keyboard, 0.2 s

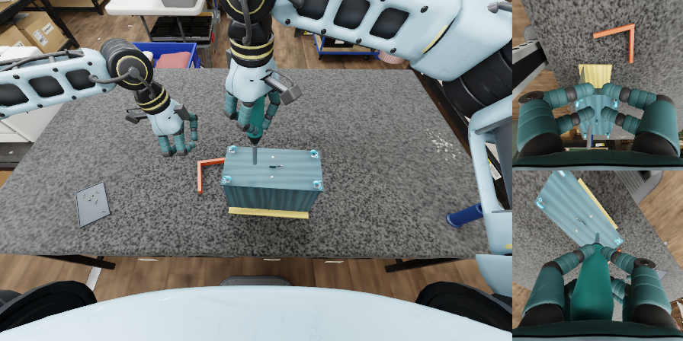R -6 296 299, 0 100 3, -71 2 -70, 7, tips 22 -11 128, 19 12 129, -19 4 126, -19 -8 127. L -171 415 332, 21 98 -1, 7 0 100, 8, tips 19 12 109, 19 -12 109, -19 -12 110, -19 12 110. Base. Head 0 58. Camera 1435, 0 85 53, 100 0 0

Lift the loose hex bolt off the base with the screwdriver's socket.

R> d10 f3 w4 x7
